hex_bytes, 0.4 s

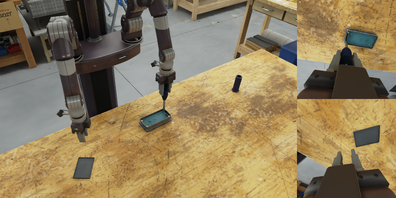R -312 894 779, 0 100 1, -8 1 -100, 30. L 85 835 1049, 0 100 0, -85 0 -53, 37. Base. Camera 1767, 0 65 76, 100 0 0

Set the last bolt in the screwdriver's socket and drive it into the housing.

800800800800800800AED80180B7A9800800800B53800800800
